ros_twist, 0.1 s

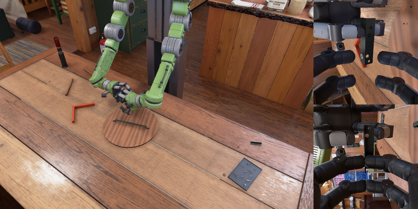R 412 99 906, 0 100 -1, 1 -1 -100, 0, tips 18 -7 130, 18 6 130, -18 6 130, -18 -6 130. L 478 90 902, 1 -86 -51, 1 51 -86, 26, tips 18 21 130, 18 -21 131, -18 -21 131, -18 21 130. Base. Camera 1108 758 1710, -61 -42 -68, -56 83 0

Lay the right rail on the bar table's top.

right_twist: {linear: {x: 0.000, y: 0.000, z: 0.000}, angular: {x: 0.00, y: 0.00, z: 0.00}}
right_gripper: {position: 0.000}
right_thumb: {thumb_x: 0.000, thumb_y: 0.000, thumb_z: 0.000}
right_index: {index_x: 0.000, index_y: 0.000, index_z: 0.000}
right_middle: {middle_x: 0.000, middle_y: 0.000, middle_z: 0.000}
right_ring: {ring_x: 0.000, ring_y: 0.000, ring_z: 0.000}
left_twist: {linear: {x: 0.000, y: 0.067, z: 0.042}, angular: {x: 0.00, y: 0.00, z: 0.00}}
left_gripper: {position: 0.026}
left_thumb: {thumb_x: 0.000, thumb_y: 0.000, thumb_z: 0.000}
left_index: {index_x: 0.000, index_y: 0.000, index_z: 0.000}
left_middle: {middle_x: 0.000, middle_y: 0.000, middle_z: 0.000}
left_ring: {ring_x: 0.000, ring_y: 0.000, ring_z: 0.000}
cmd_vel: {linear: {x: 0.000, y: 0.000}, angular: {z: 0.00}}
